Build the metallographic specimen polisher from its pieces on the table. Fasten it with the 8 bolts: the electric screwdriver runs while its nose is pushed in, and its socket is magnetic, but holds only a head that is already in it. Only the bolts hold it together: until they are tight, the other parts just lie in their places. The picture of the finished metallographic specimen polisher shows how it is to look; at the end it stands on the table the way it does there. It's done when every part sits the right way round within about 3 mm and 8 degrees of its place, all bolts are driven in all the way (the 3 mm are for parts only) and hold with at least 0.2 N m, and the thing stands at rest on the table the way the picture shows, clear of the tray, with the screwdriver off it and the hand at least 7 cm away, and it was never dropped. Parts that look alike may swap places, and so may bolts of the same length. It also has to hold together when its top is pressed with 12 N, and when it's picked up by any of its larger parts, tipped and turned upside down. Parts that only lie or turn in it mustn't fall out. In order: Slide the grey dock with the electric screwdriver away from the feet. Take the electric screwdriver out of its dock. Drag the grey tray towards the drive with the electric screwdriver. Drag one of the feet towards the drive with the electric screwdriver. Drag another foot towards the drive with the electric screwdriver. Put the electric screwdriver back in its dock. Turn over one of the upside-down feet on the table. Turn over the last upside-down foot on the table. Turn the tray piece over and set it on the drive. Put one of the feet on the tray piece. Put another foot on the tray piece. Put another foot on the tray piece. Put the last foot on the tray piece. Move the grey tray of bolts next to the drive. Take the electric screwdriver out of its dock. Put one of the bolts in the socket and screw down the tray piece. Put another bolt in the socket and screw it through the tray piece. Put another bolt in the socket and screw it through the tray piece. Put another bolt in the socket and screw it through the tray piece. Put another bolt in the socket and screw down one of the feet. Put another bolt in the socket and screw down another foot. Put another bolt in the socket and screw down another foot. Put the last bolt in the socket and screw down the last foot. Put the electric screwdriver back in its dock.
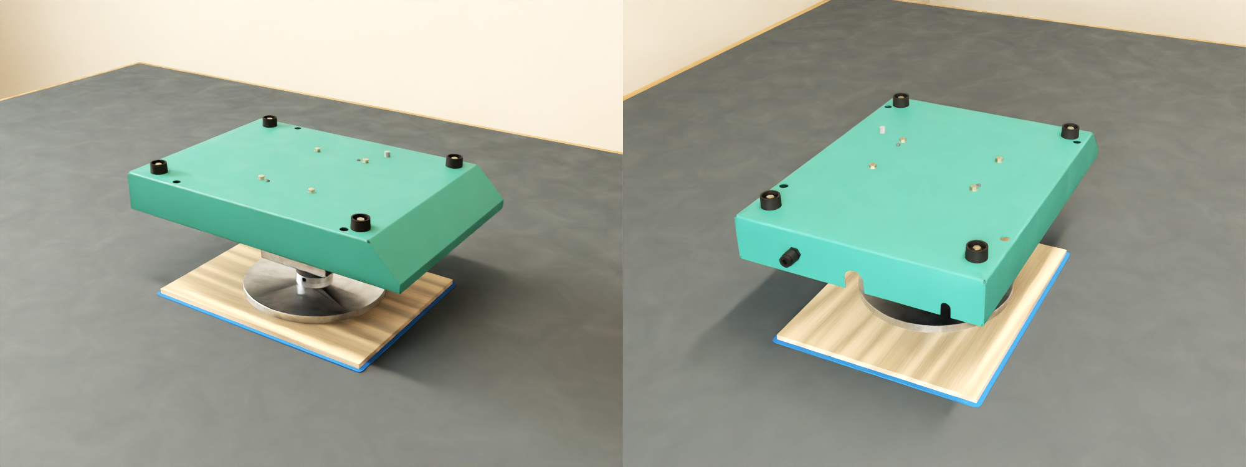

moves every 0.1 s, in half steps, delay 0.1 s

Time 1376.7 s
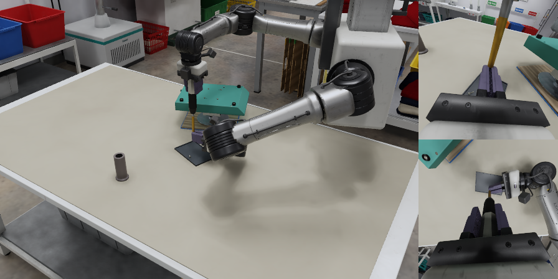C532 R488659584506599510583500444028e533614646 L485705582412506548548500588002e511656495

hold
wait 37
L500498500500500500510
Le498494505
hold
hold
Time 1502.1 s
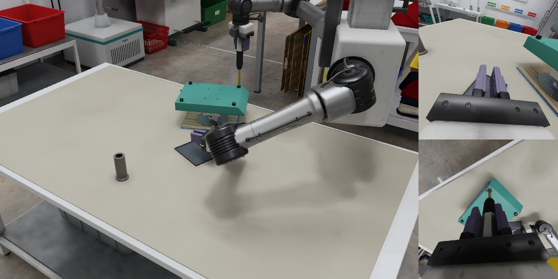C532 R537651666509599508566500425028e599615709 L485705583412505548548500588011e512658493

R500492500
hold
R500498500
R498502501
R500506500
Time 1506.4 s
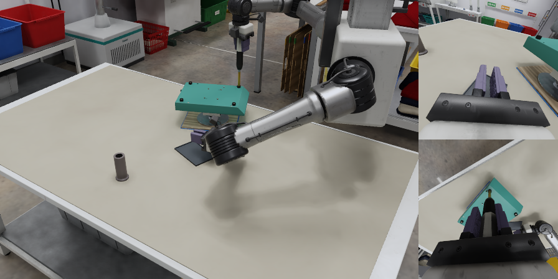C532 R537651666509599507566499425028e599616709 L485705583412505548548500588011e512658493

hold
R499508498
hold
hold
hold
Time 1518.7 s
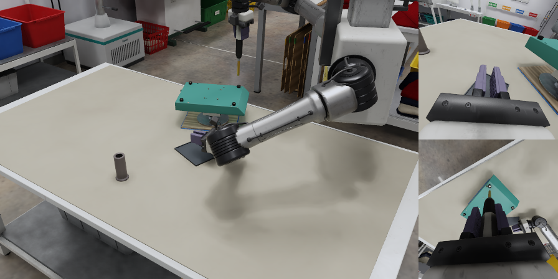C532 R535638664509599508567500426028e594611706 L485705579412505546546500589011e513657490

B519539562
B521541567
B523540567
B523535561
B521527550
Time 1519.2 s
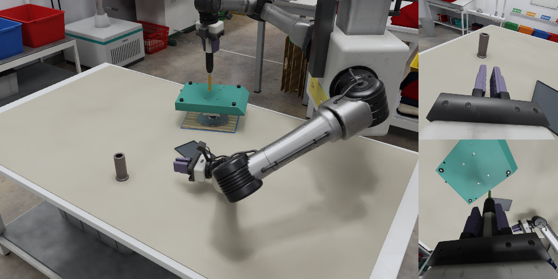C532 R501638623507599509582500442028e550611679 L470705530404505526526500597011e518657450

B515518536
B507509518
hold
hold
hold
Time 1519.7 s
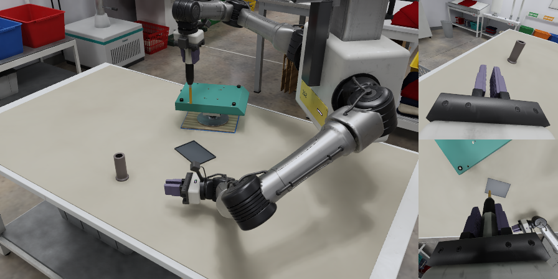C532 R486638602506599510588500452028e528611663 L466705505401505515515501599011e522657432

hold
hold
hold
hold
hold
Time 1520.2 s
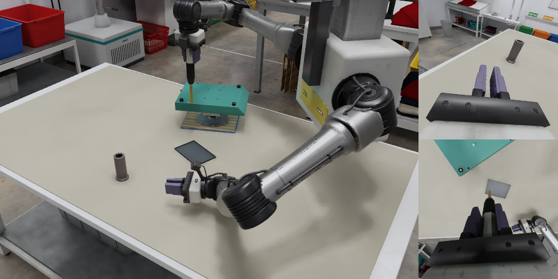C532 R486638603506599510587500452028e529611663 L466705506401505515515500599011e522657432

hold
hold
hold
hold
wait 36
R494500496
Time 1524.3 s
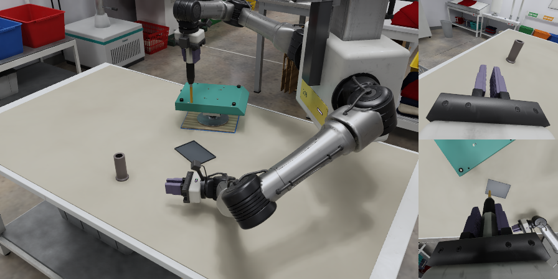C532 R486638603506599510587500452028e529611663 L466705506401505515515500599011e522657432

R483502487500498500500
R467504473500496500500
R450504460500496500500
R435506448499494498500e442484450
R426508441499492498500e438474439
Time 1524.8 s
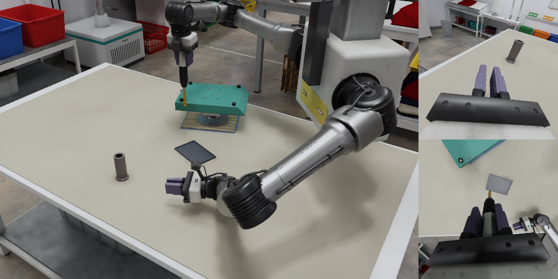C532 R478639596506599510589499454028e523611658 L466705507401505515515500599011e522657432

R423508436500492500500
R419510433501492502500
R423512431501492502500
R426516433500490500500
R426518433498490501500e450498418
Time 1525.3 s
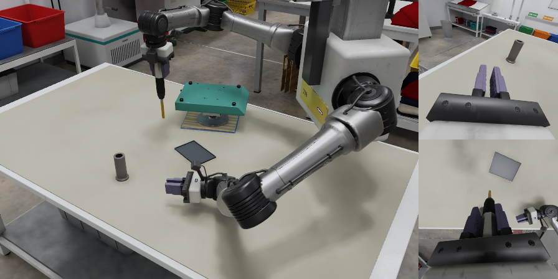C532 R458643579506599511592499460028e506608640 L466705506401505515515500599011e522657432

R423518430499490503500
R420516428501490504500
R421516430501490502500
R419516431499490503500
R418518433499490503500
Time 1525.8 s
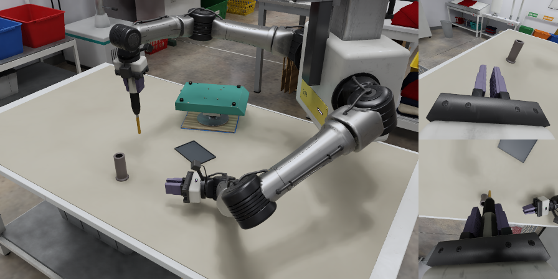C532 R438648561505599512595499469028e494609615 L466705506401505515515500599011e522657432

R426520441499490503500
R441522451499492503500
R459524468501494502500
R483526487
R495518498
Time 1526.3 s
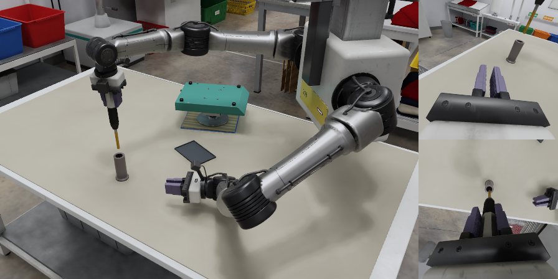C532 R423654548504599512597499475028e489613588 L466705506401505515515500599011e522657432

R499508503499500503500
hold
hold
hold
hold
hold
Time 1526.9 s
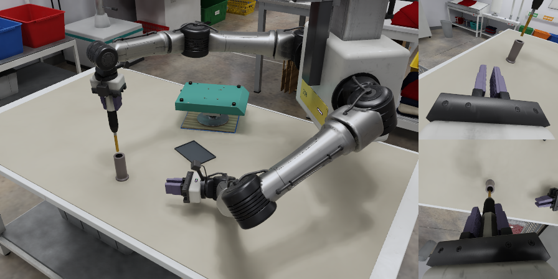C532 R423656548502599511597500476028e489614588 L466705507401505515515500599011e522657432

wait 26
R500504500
R501516502
R501530502e499510503
R500540500
R501544497
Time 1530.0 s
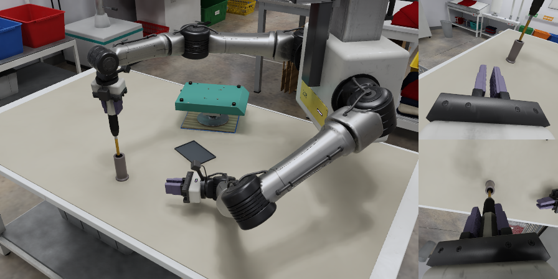C532 R423661549502599511597500476028e489615589 L466705507401505515515500599011e522658432

R501544497
R500546500
R499546503
R499546503
R497544503
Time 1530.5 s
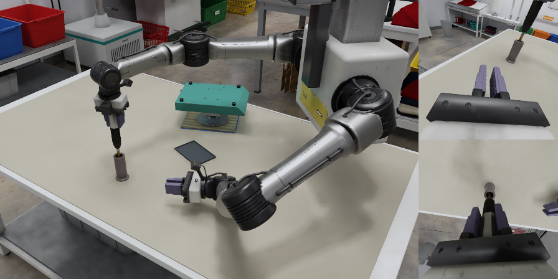C532 R423674548502599511597500476028e489622589 L466705507401505515515500599011e522658432

R498536501
R500526500
R500516500
R498512501e501500496
R498508501
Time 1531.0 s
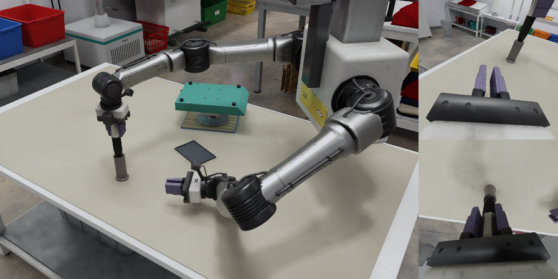C532 R423682549502599511597500476028e489627589 L466705506401505515515500599011e522658432

R500504500
hold
hold
hold
hold
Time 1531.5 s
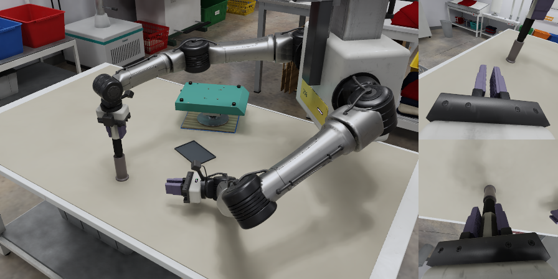C532 R423683549503599511597500476028e489627588 L466705507401505515515500599011e522657432

hold
hold
R498500501502500499518
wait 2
R499498503
hold
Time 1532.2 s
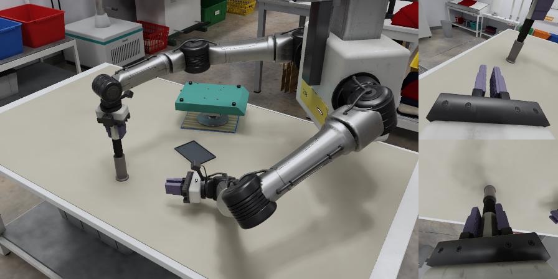C532 R423683549503599512597500476033e489627588 L466705506401505515515500599011e522657432

hold
R502494499
R500478500
R500456500
R501436497
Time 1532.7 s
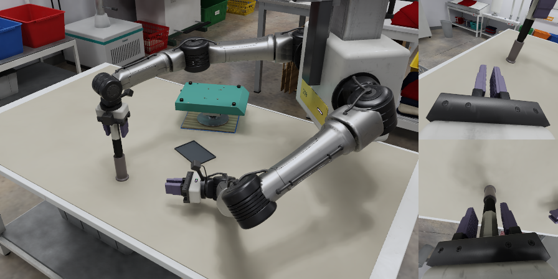C532 R423681549503599512597500476046e489626588 L466705506401505515515500599011e522657432

R501422496
R502416495
R503426497
R502446499500500500500
R500470500e501478497
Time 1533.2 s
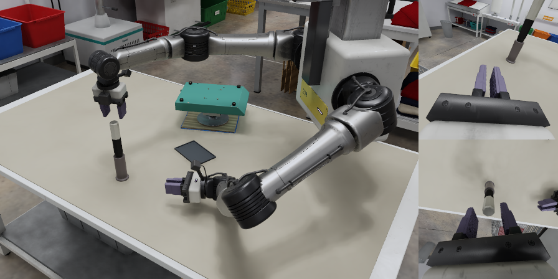C532 R423662548503599512597500476046e489617589 L466705506401505515515500599011e522657432

R500488500
hold
hold
hold
hold
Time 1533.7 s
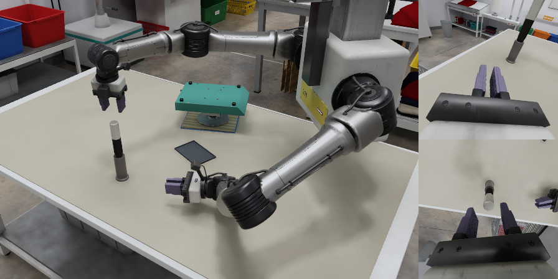C532 R423658548503599512597500476046e489614589 L466705507401505515515500599011e522657432

hold
hold
hold
hold
hold
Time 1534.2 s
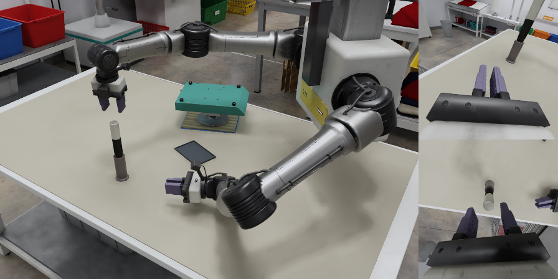C532 R423658548503599512597500476046e489614589 L466705507401505515515500599011e522657432

done
